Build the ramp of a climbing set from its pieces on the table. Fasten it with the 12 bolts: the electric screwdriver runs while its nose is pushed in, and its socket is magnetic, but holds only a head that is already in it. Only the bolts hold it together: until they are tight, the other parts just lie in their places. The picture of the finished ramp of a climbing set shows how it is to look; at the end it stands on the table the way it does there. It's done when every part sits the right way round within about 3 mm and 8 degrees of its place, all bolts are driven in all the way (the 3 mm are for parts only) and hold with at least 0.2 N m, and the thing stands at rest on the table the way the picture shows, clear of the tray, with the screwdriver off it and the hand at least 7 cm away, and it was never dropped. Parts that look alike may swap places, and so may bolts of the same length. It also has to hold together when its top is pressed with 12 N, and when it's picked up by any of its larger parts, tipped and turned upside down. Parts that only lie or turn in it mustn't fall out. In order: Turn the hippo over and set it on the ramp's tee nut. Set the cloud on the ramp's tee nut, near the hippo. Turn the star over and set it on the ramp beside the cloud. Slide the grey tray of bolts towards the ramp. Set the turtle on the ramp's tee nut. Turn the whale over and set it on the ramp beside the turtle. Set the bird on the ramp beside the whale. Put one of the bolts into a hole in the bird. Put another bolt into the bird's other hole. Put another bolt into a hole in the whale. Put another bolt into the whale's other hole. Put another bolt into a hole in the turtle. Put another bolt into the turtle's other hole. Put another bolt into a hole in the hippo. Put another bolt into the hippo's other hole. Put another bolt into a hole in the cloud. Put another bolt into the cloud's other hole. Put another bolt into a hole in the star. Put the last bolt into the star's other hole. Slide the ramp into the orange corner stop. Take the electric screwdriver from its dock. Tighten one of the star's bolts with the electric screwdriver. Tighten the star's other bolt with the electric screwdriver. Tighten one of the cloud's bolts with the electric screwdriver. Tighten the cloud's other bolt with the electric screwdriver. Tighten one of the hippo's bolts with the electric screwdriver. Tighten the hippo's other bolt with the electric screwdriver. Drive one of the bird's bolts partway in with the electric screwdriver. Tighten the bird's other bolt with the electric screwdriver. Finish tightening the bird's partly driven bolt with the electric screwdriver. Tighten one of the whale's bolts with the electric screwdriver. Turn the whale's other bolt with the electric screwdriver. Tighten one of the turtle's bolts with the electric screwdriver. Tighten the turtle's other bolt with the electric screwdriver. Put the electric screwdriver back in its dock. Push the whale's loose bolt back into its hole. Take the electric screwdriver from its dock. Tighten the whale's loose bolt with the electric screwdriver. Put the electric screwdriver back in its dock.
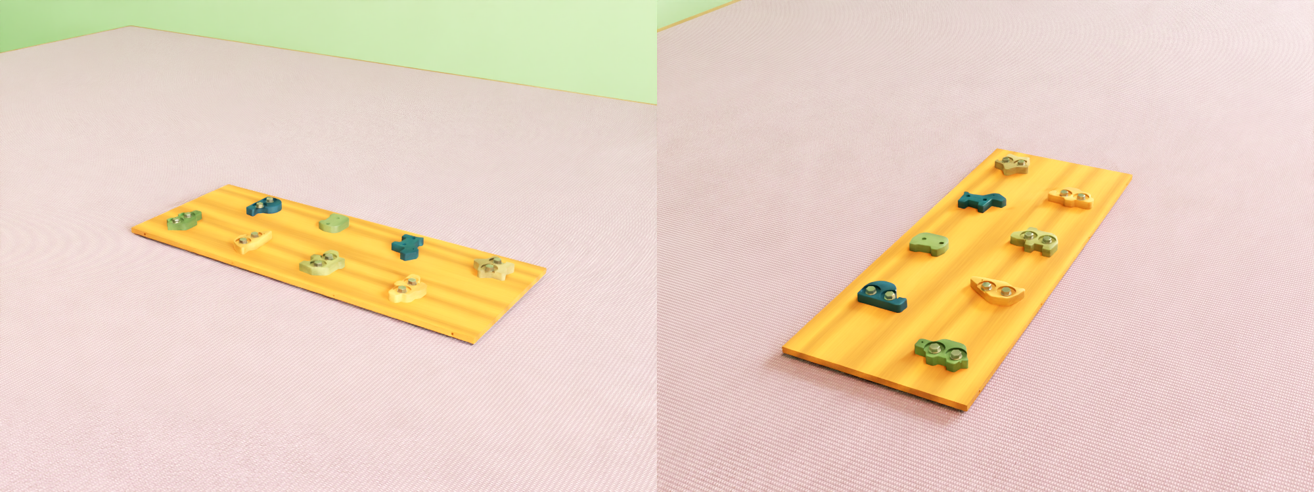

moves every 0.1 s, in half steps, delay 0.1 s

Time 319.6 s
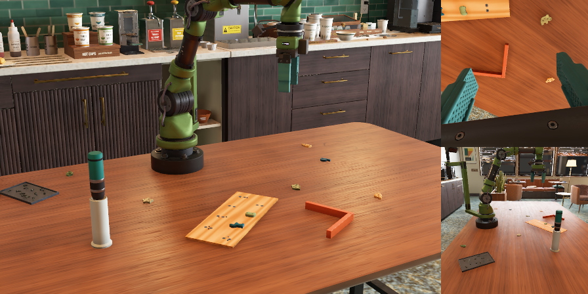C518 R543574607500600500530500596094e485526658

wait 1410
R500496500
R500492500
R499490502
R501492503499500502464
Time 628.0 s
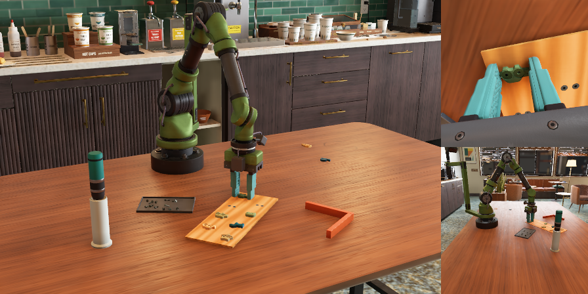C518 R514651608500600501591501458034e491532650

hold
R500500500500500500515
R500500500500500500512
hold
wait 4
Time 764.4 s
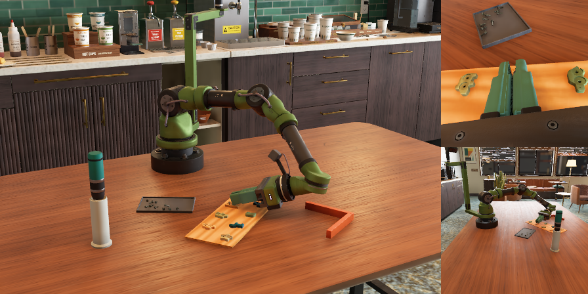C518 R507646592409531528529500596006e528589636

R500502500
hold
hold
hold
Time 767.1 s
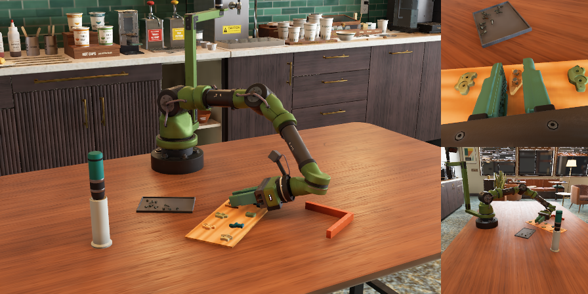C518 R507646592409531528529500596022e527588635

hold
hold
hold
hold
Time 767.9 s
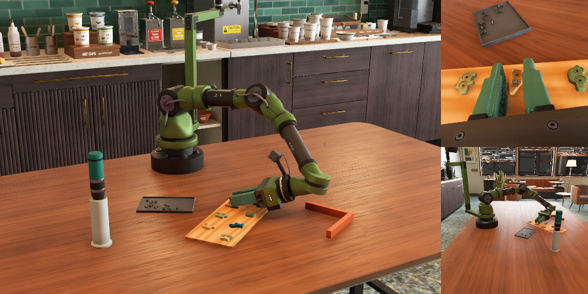C518 R507646592409531528529500596022e527588635

hold
hold
hold
hold
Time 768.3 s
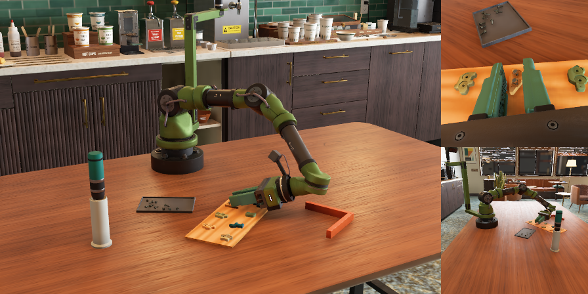C518 R507646592409531528529500596022e527588635

hold
hold
hold
hold
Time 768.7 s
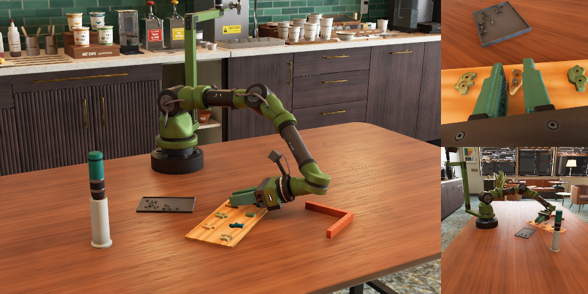C518 R507646592409531528529500596022e527588635

hold
hold
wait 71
R500498500
R500492500
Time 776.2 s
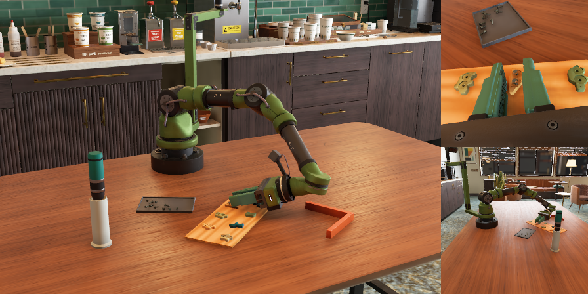C518 R507646592409531528529500596022e527588635

R494486499501500498500
R485480499500502496506
R467476499502504492500
R452472498503506486500
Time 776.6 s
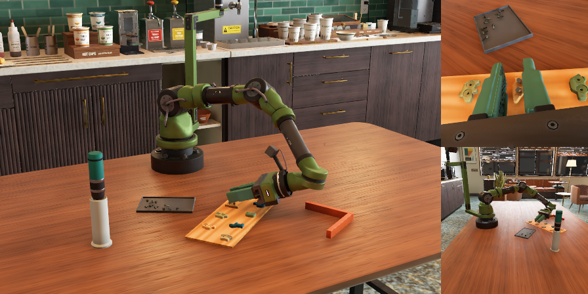C518 R503642592411534529531499595022e526581635

R435478497500508478500
R423486493496510471500
R415492491494514468500
R412498492488516465500
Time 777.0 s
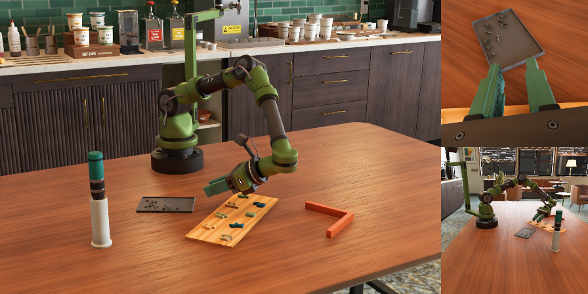C518 R489638591420549534536494593028e519568633

R411502496483516462500
R410506497477518462500
R418510499475520465500
R429514503477518471500
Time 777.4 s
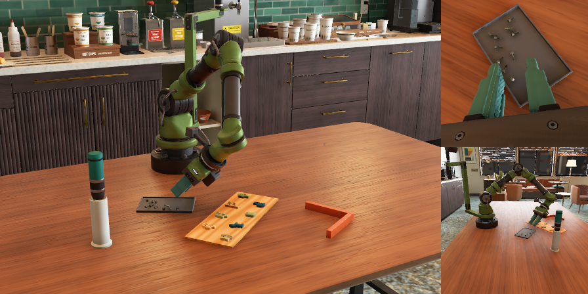C518 R469639590442574535547496588028e503550632

R445516504479514479500
R460516505485510486500
R478514505491506491500
R490510502
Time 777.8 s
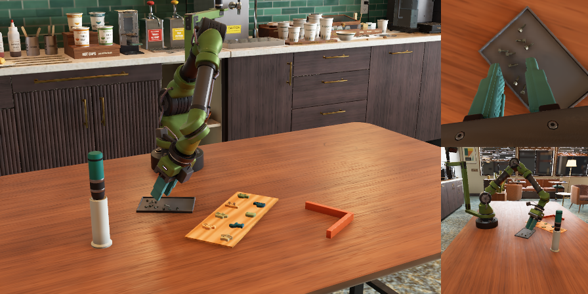C518 R458643591458586528556500583028e492542633

R497506501
hold
R500500500500500500500
hold
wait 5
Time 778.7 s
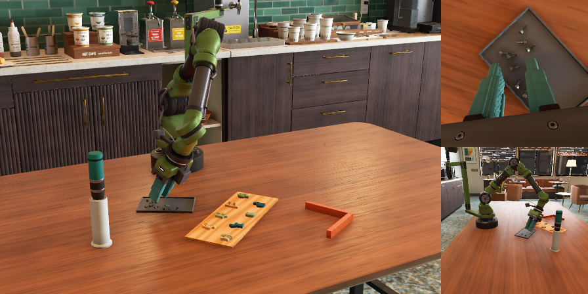C518 R458644591458586528556500583028e491542633

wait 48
R500502500500500500492
R496508503
R492512503500498500500
R492514503
R492514503
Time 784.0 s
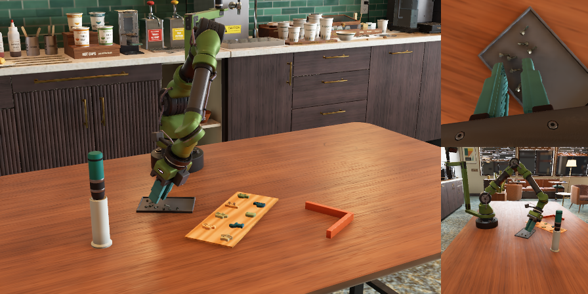C518 R457646592458586528555500583020e491543632

R494514504
R494512504
R494510504
R495510502
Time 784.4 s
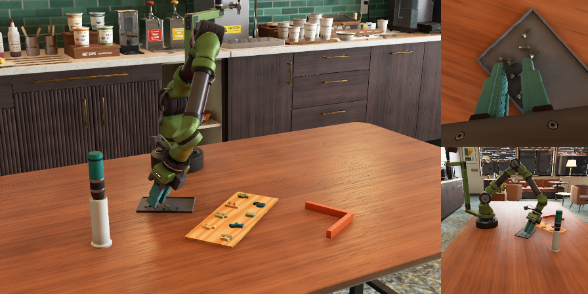C518 R455648592458586528555500583020e491543631

R496510503
R496506503
R497504501
hold
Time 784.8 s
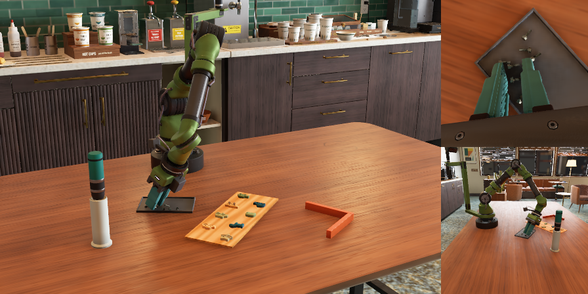C518 R454650593458586528555500583020e491544630

R500502500
R500502500500498500491
hold
hold
hold
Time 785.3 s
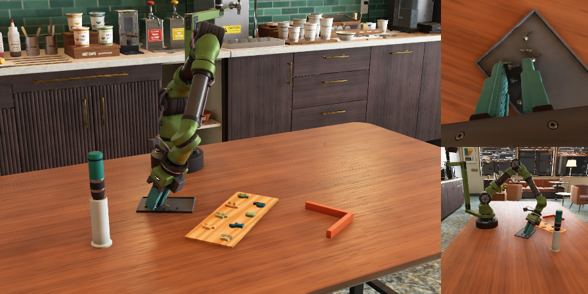C518 R454650593458586527555500584014e491544630

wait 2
R501500503
R501496503
R500490500
R498488499
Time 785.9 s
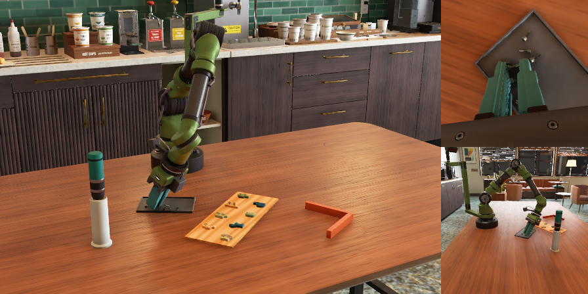C518 R454650593458586528555500584014e491543630

R504488502
R520492510
R537496516
R551500523
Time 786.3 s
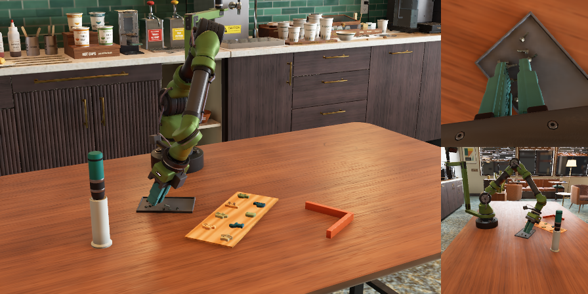C518 R457648594458586527555500584014e492542633

R554500527
R548500524
R538502519
R520508510
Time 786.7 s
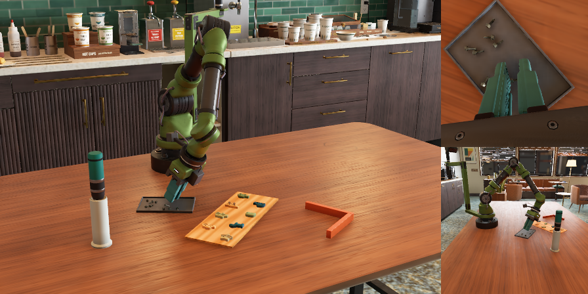C518 R467648599458586527555500584014e495541637

R505512503
R500512500
R498510499
R500506500
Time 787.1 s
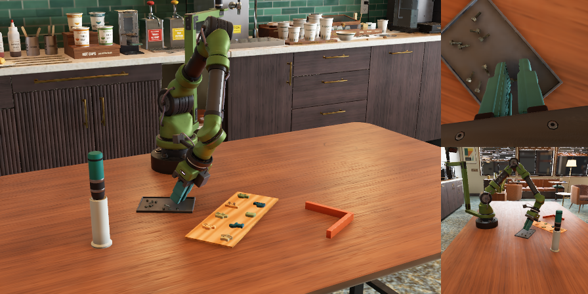C518 R469650600458586528555500584014e497542636

R500504500500500500510
hold
hold
hold
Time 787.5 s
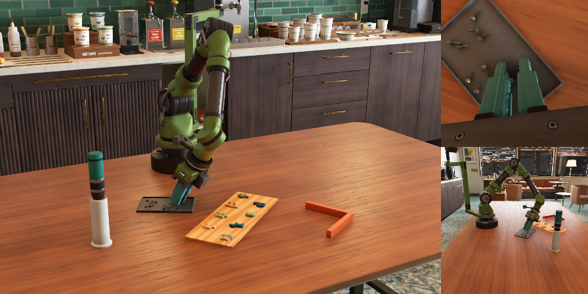C518 R470650600458586528555500584020e497542636

R497502496498500499500
R498502499
R498500499
R500494500
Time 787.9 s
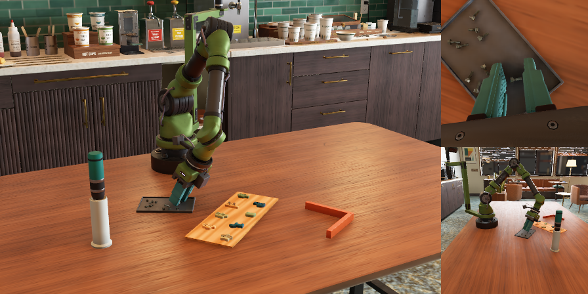C518 R470650600458587527555500584023e497542636

R500490500501496498500
R498488499501484494500
R496488498504472488500
R497494496504466487500
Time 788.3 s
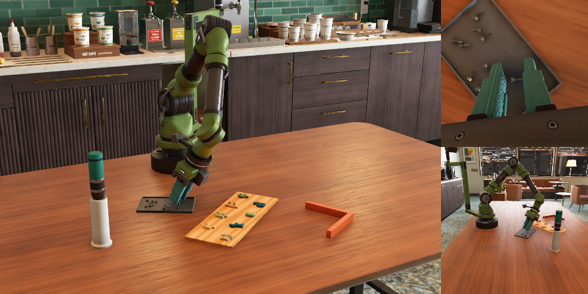C518 R469649600459587525550499586024e495540638

R497498496502466487500
R497500496502468487500
R500500496503468486500
R500500496504466487500
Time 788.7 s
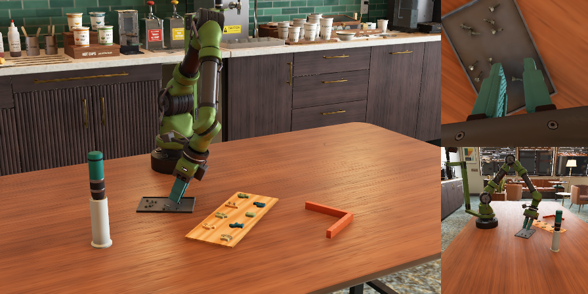C518 R469648599463591516523492597024e489535641

R499500497504466488500
R499500497502468487500
R500502496503468486500
R500502496503468486500
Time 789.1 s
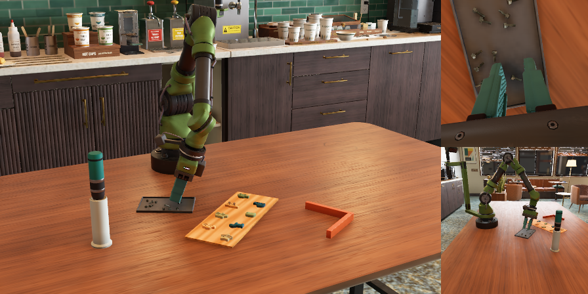C518 R469648598469595510497489599024e484532642

R500500496502466487500
R500500496502466487500
R501502498504468488500
R502502496504468487500
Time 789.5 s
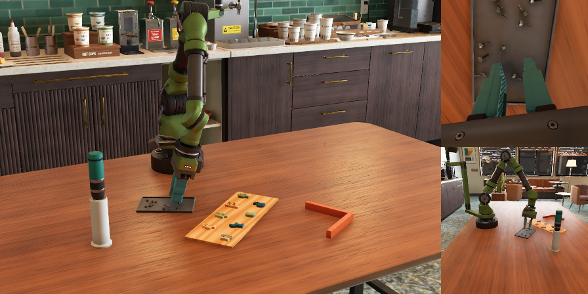C518 R469648598476597505474489596024e480531643

R502502496503468486500
R501502498502468487500
R501502498502466487500
R502502496503466486500
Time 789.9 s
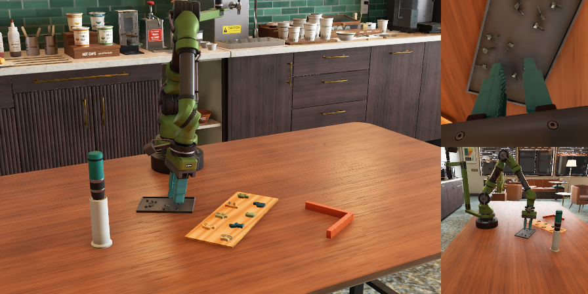C518 R469649597486599502447491584024e474529643

R502504496503468486500
R502508496504468487500
R503512499504466488500
R503512499502466487500
